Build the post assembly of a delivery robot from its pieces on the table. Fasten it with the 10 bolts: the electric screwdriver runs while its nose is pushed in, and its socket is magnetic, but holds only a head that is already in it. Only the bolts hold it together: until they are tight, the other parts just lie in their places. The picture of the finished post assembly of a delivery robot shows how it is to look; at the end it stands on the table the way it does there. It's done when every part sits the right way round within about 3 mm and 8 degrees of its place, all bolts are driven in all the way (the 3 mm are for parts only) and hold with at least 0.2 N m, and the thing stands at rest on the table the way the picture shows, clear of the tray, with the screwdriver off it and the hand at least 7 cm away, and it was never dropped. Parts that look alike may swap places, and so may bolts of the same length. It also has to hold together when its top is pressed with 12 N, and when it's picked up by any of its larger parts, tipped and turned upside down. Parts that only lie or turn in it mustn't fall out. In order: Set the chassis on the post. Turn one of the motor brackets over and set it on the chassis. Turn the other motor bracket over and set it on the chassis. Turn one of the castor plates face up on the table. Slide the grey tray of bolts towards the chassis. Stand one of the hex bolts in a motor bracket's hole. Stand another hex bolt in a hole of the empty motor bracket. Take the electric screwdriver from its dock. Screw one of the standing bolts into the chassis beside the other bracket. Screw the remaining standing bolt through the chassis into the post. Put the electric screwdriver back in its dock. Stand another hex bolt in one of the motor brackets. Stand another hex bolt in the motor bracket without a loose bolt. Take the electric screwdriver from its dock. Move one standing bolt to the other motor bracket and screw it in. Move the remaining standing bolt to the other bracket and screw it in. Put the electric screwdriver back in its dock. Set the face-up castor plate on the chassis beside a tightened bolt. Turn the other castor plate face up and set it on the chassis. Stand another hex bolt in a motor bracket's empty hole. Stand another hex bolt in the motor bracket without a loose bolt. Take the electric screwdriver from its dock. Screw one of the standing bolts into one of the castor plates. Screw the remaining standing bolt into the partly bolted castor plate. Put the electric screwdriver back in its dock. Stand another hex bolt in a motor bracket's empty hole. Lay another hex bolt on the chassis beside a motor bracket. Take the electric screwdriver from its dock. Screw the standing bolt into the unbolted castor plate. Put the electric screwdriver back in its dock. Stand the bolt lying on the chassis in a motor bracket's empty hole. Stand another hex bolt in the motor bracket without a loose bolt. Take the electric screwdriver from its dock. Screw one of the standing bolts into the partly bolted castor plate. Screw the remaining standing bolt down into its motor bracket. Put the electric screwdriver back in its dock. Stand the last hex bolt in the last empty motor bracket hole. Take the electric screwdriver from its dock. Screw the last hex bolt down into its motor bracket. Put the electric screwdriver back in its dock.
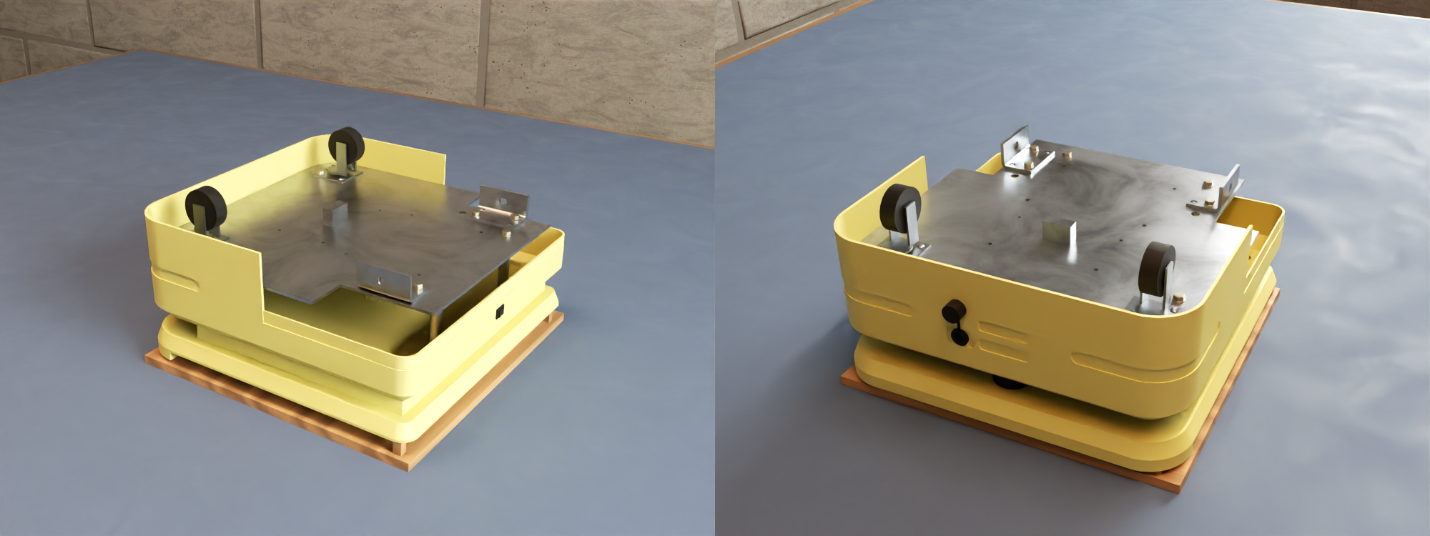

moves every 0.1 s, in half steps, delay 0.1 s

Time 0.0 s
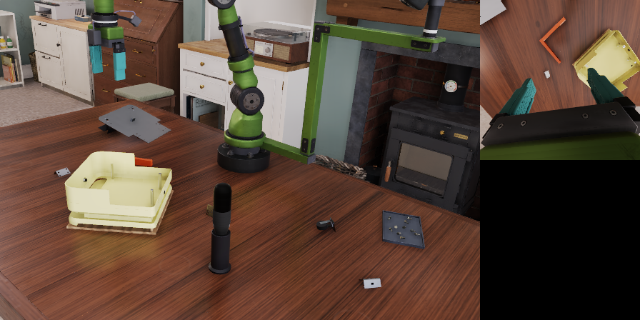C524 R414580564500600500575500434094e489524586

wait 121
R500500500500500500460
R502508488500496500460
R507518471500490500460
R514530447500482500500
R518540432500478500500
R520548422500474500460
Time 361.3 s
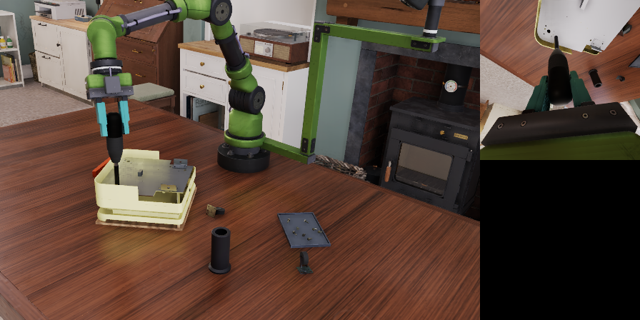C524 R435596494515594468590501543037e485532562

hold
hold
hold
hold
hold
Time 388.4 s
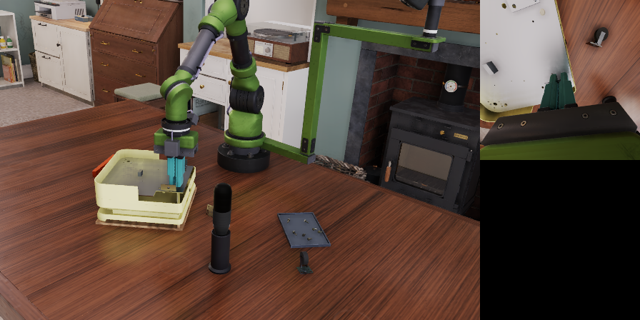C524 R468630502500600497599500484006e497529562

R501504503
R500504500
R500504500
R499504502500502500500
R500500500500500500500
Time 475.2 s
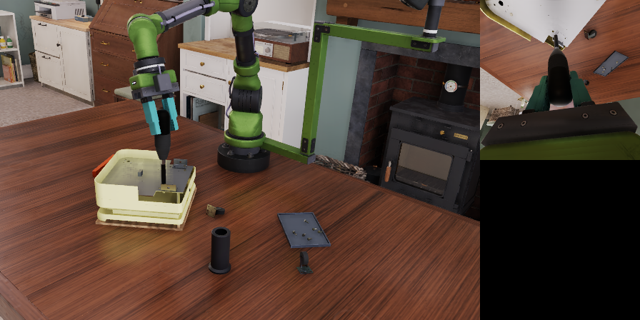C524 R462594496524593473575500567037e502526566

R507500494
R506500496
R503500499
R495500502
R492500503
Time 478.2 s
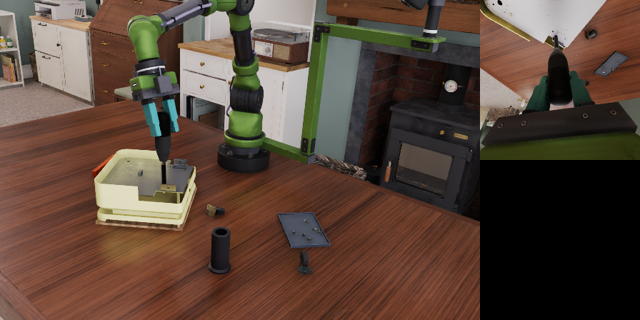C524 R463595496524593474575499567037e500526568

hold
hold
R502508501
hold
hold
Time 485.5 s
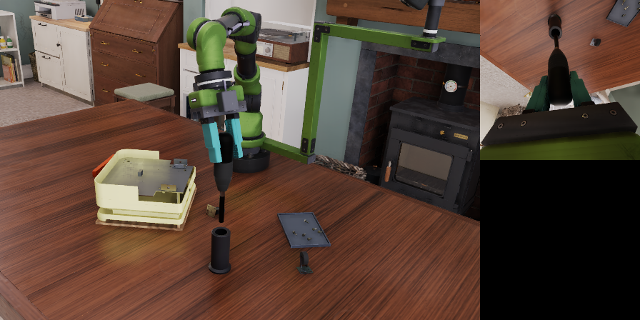C524 R498591450520593471583500557037e505540542

R497574503
R499556504
R497536501
R499516502
hold
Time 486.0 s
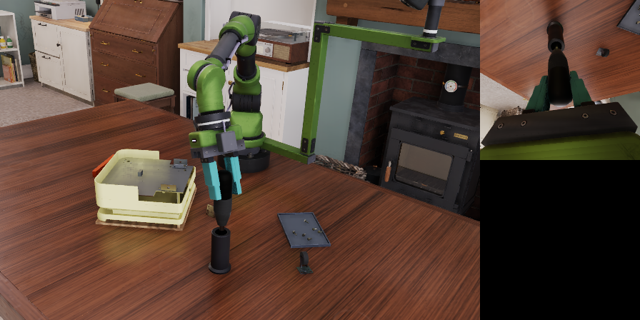C524 R498609450520593471583500557037e505541541

R500498500
hold
hold
R500500500
R500504500
R499506502
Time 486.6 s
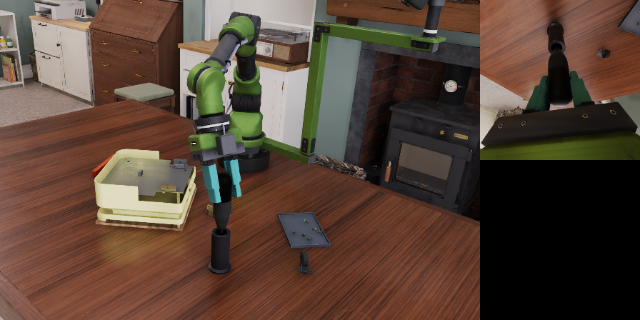C524 R498610450520593471582500557037e505541541

R499506502
R500506500
R500506500
R500506500
R500506500
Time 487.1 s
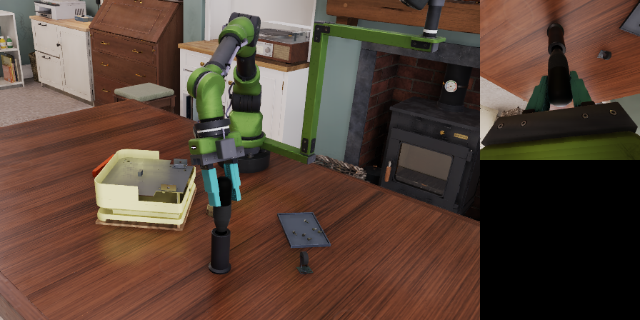C524 R498612450520593471582500557037e505541541

R500508500
R500508500
R500506500
R500504500
R500504500
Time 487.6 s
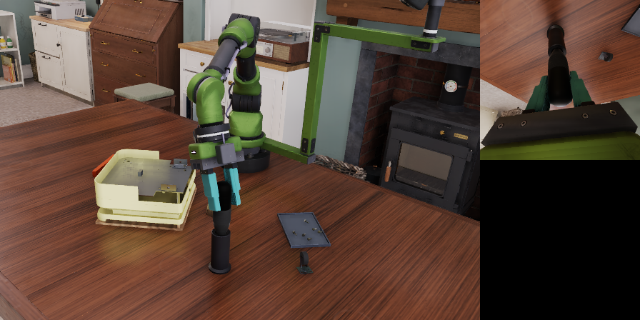C524 R498615450520593471582500557037e505542540

R500504500
R500504500
R500506500
R500506500
R500498500500500500500
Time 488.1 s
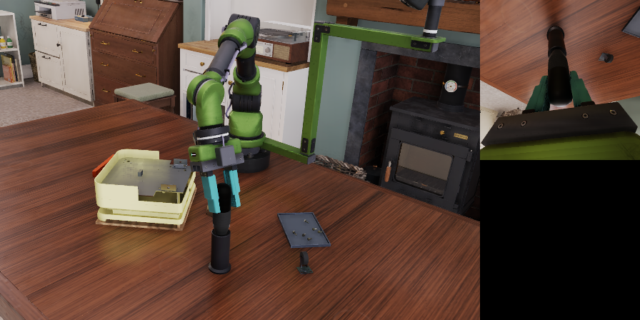C524 R498616450520594471583500556037e505542540

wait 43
R500500500500500500523
hold
hold
hold
hold
hold
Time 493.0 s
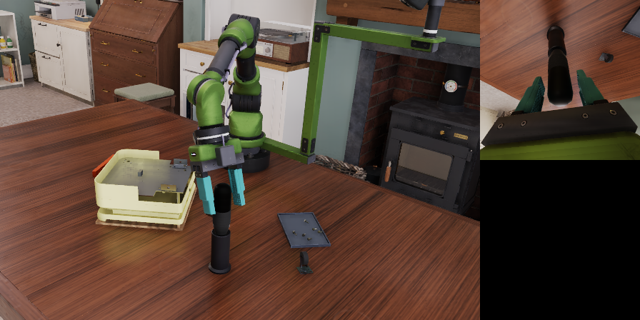C524 R498616450520594471583500556060e505542540

R500496500
R500478500
R500454500
R500428500
R506416502502502501500
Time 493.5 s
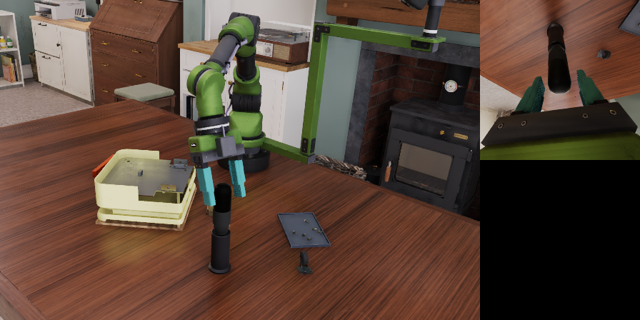C524 R498609450520594471583500556060e505541541

R534430507506508502500
R568456512510514502470
R589486515512518502500
R592508516511518504500
R590526516511518504500
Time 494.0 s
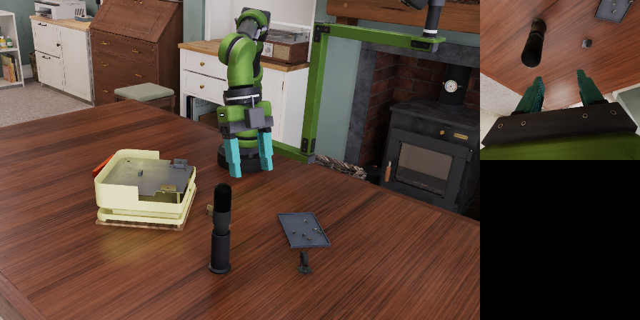C524 R513597453516596476588498547053e511538544

R589538515511518504500
R582552515511518504500
R574562514510518506500
R562574511510518506500
R552578509509518505500
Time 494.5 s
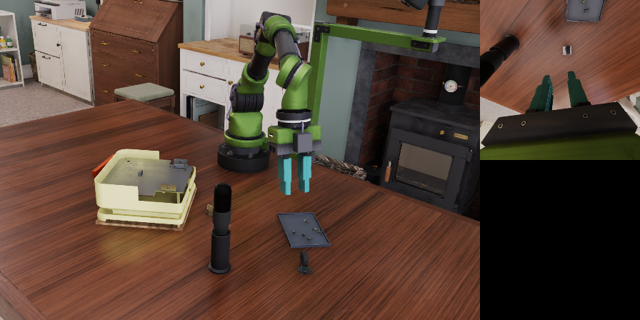C524 R534609456507598484595498531030e523540543

R535578505507516505500
R519570501506512502500
R507554498
R503536497
R501518498500500500500
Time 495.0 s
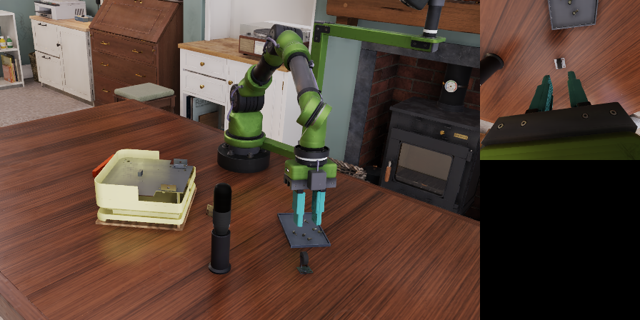C524 R541627457503599488598500521030e530547538

hold
R500500500
hold
Re464496493
hold
hold
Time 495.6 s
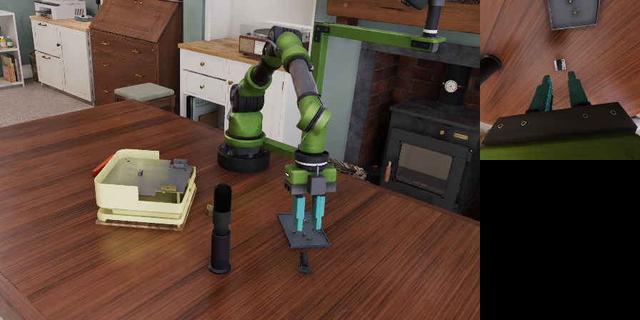C524 R541629457503599488598500521030e528547537

hold
hold
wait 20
R501514498
R500532496499502502500
R500550494
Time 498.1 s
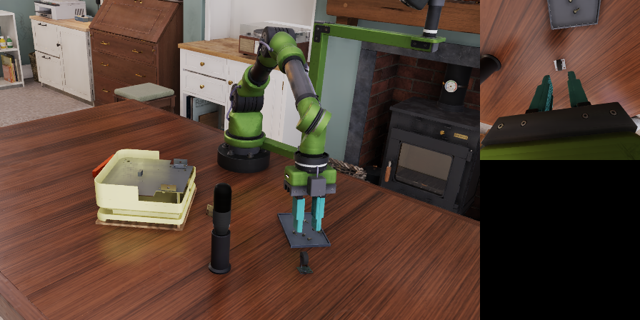C524 R541630456503599488598500521030e526548536

R500558494
R500562494498502499500
R501560492
R500550494
R500536494
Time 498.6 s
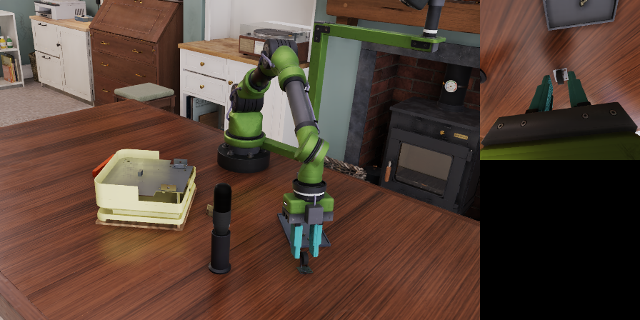C524 R541646455502599487598500520030e527554531

R501520498
R500508500
hold
hold
Re494500498
hold
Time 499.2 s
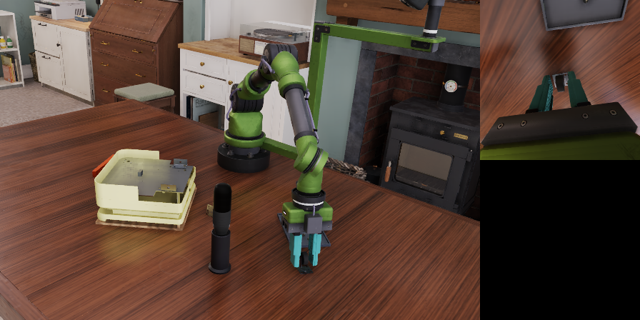C524 R541649454502599487598500520030e527556530

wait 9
R500500500500500500470
hold
hold
hold
hold
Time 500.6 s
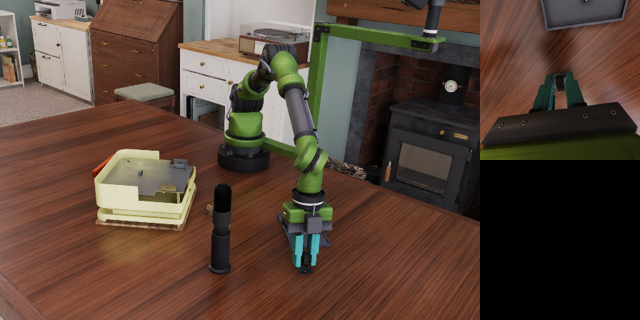C524 R541649454502599487598500519015e527556529

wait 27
R500496500
R500474500500502500500
R496450500500506500500
R480432507503518499500
R459426516503530497500
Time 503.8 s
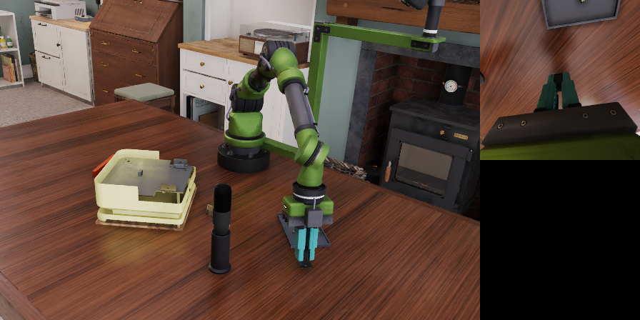C524 R541644454502599487598500518013e526554531

R442430523503538497500
R434436526504538495500
R427444528506538496500
R422452530505538498500
R419458531505538498500
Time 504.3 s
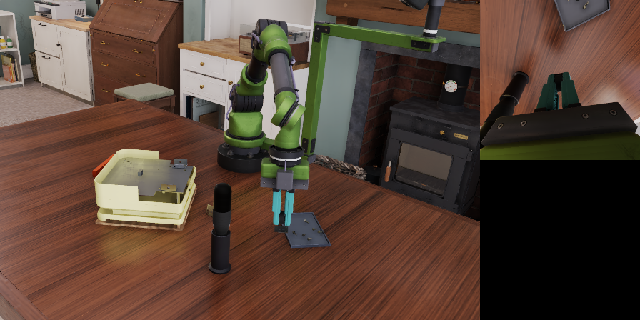C524 R526626460502599489599497486013e521543539

R419460533503538497500
R417466532503538497500
R416470534503538497500
R412474533505538498500
R412476533504538500500
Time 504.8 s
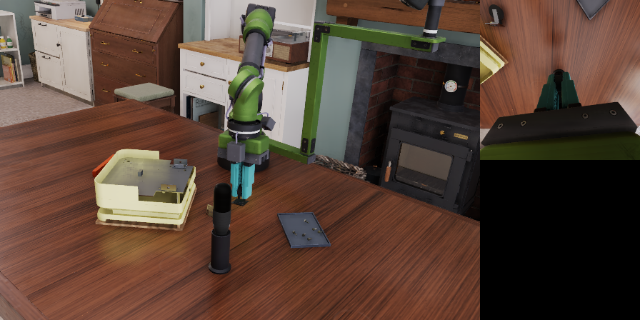C524 R504616469501600492588495452013e514536547

R412480534503538499500
R412484534503538499500
R412486534503538499500
R412490534504538500500
R409492536504538500500
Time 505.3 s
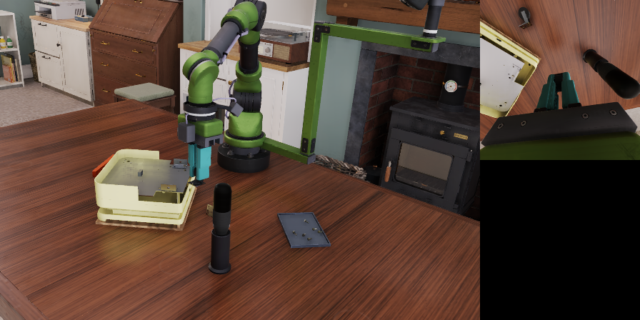C524 R481611478500600494566495425013e508533551

R410496534503540499500
R412500534503540499500
R412502534503538499500
R410506534503538499500
R410510534503538499500
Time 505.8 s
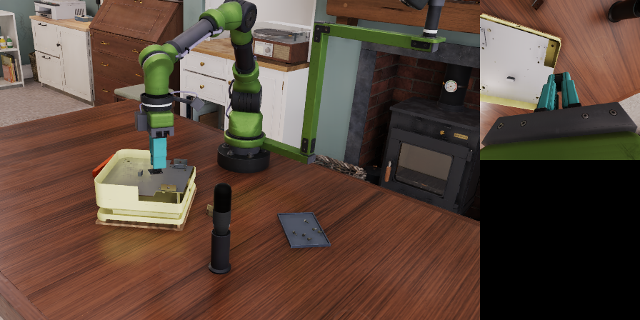C524 R457611488500600497535497406013e501534551

R412516534504538501500
R416522534504536501500
R426530529502534501500
R439536524502530501500
R464538514502520501500
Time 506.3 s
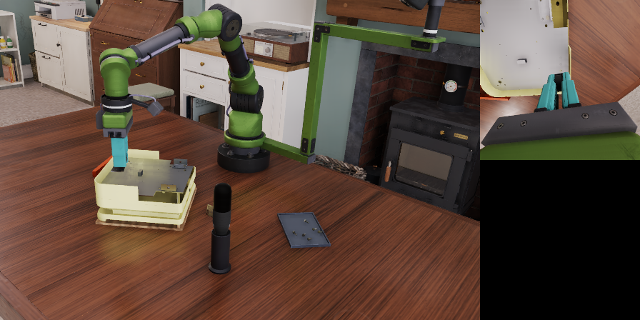C524 R435616496500600500501500400013e491539547

R487534506
R498520499499502502500
hold
hold
hold
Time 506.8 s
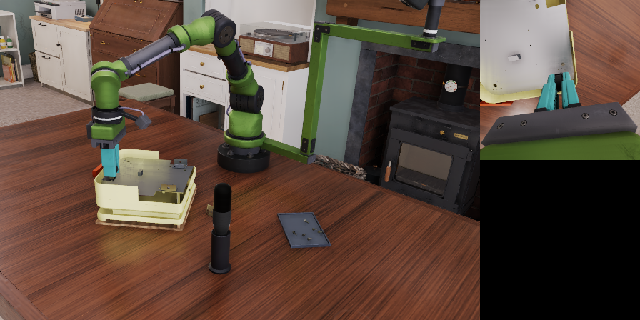C524 R430622498499600501492501400013e488542545

Re482492519
hold
hold
hold
hold
hold
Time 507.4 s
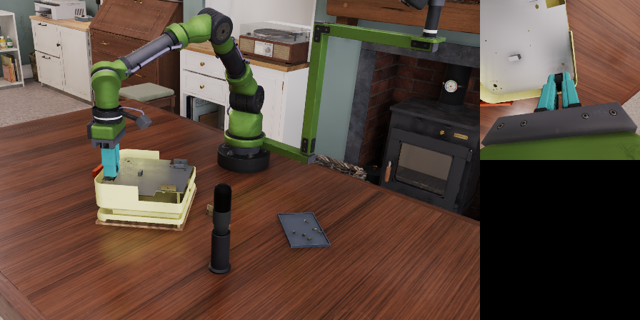C524 R430622498499600501492501400013e486541547

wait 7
R500502500
R500506500
R500510500
R500510500
R500510500
R501510498
